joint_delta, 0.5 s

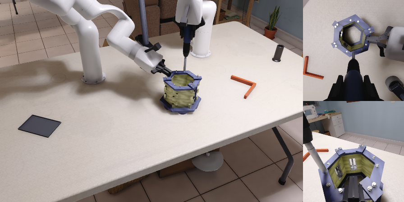R joints 92 -33 -63 166 -171 40 150, 378 -68 916, 73 58 -36, 58 -80 -11, 0. L joints 24 -6 19 107 2 79 -1, 387 19 1087, -1 0 -100, -68 -73 0, 34. Camera 1307 -566 1572, -72 33 -62, 42 91 0

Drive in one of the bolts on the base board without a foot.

R509509490500499497507501 L500501500499499501501466
